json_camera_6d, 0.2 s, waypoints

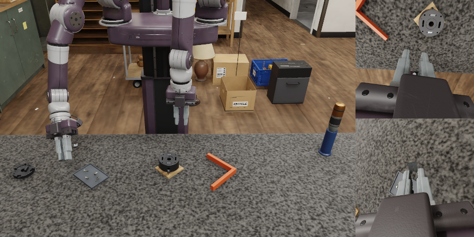R -387 133 1020, 20 96 -21, -95 24 20, 13. L 13 6 1034, 1 85 53, -99 -6 12, 20. Base. Camera 748, 0 -85 -53
{"right": {"position": [-0.387, 0.133, 1.020], "rotation": [-0.238, -0.157, -0.959, -0.951, 0.237, 0.198], "gripper": 0.013}, "left": {"position": [0.013, 0.006, 1.034], "rotation": [-0.136, 0.531, -0.836, -0.991, -0.062, 0.122], "gripper": 0.020}, "base": [0.000, 0.000, 0.000]}

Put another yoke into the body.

{"right": {"position": [-0.329, 0.130, 1.009], "rotation": [-0.069, -0.300, -0.951, -0.917, 0.394, -0.058], "gripper": 0.000}, "left": {"position": [-0.016, 0.010, 1.020], "rotation": [-0.162, 0.522, -0.838, -0.987, -0.081, 0.140], "gripper": 0.020}, "base": [0.000, 0.000, 0.000]}
